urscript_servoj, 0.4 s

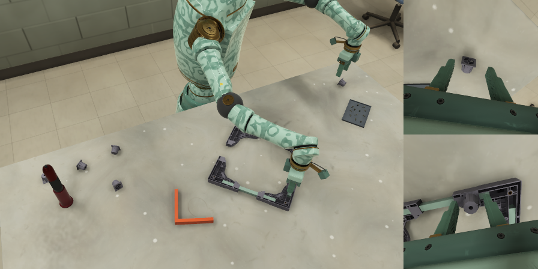R joints 77 49 -53 48 102 -110 -154, 591 -525 41, 0 0 -100, 4 -100 0, 44. L joints 96 23 -88 65 117 -104 56, 631 166 74, 0 0 -100, 32 95 0, 56. Torso joints 224. Base. Camera 590 -1281 1086, -28 60 -75, 90 43 0
servoj([1.3451, 0.8609, -0.9311, 0.8336, 1.7882, -1.9183, -2.6798]) # right
rq_move(152) # right
servoj([1.6729, 0.4001, -1.5373, 1.1307, 2.0445, -1.8220, 0.9775]) # left
rq_move(126) # left
set_torso([0.224])
set_base([0.000, 0.000, 0.0000])

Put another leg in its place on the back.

servoj([1.3501, 0.8579, -0.9310, 0.8271, 1.7880, -1.9217, -2.6809]) # right
servoj([1.6722, 0.3986, -1.5370, 1.1277, 2.0440, -1.8217, 0.9758]) # left
set_base([0.000, 0.000, 0.0003])
